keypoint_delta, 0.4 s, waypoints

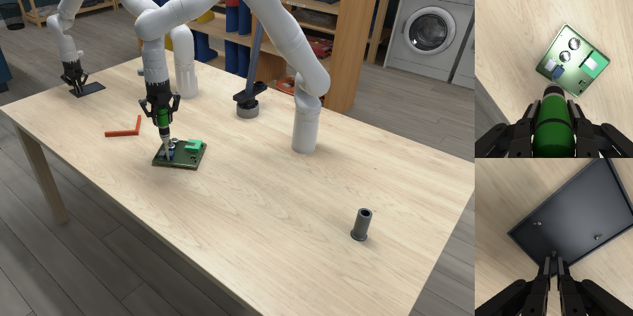R -762 795 1596, 0 100 -1, 99 0 11, 8. L -251 636 1055, -1 100 0, 90 0 43, 39. Camera 831, 0 61 80, 100 0 0

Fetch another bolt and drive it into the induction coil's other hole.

R501507500495500500504500501 L499500501493499494511500502
